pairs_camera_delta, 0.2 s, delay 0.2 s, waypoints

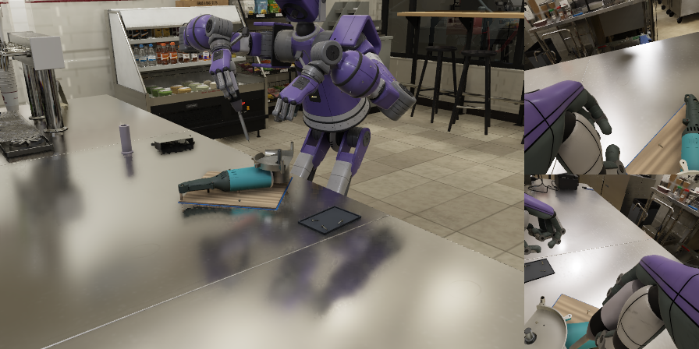R -87 -249 1482, 31 91 27, -25 35 -90, 29, tips 15 24 124, 23 67 125, 6 68 125, -10 43 55. L 59 -146 1352, -23 84 49, 59 -28 76, 7, tips 18 -31 106, 18 -63 108, 6 -43 74, -10 -40 66. Base. Camera 572, -2 -94 -34

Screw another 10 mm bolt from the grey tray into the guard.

R: position x=+90 y=+15 z=-48 rotation rx=-1.4 ry=-16.9 rz=+5.6 grip=-15 thumb thumb_x=+3 thumb_y=+29 thumb_z=-9 index index_x=-2 index_y=-15 index_z=-5 middle middle_x=+0 middle_y=-14 middle_z=-5 | L: position x=+40 y=+0 z=-32 rotation rx=-5.8 ry=+4.3 rz=-7.3 thumb thumb_x=+0 thumb_y=+0 thumb_z=+0 index index_x=+0 index_y=+1 index_z=+0 middle middle_x=+0 middle_y=+0 middle_z=+0 ring ring_x=+0 ring_y=+0 ring_z=-1 | base forward=+0 left=+0 turn_left=+0.1
